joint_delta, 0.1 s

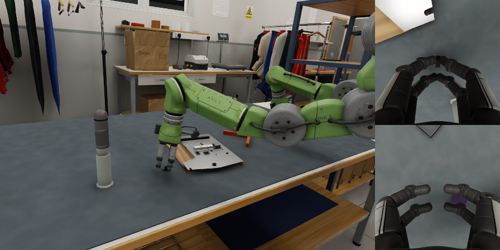R joints -10 17 53 30 33 -141 -112, 578 -200 69, -9 -37 -93, -98 17 3, 20, tips 18 -18 131, 18 18 131, -18 18 131, -18 -18 131. L joints 34 4 53 49 39 -123 -22, 494 497 35, 7 13 -99, -87 49 0, 2, tips 18 10 146, 18 -9 147, -18 -6 145, -18 5 145. Torso joints 636. Base. Camera -127 801 404, 81 -50 -31, -51 -86 6

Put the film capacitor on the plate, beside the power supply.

R500500503499502497501499t500500500i500501500m500500500r500500500 L491499533494530450545498t500486493i500521489m500517491r500483491 T498 B500500500
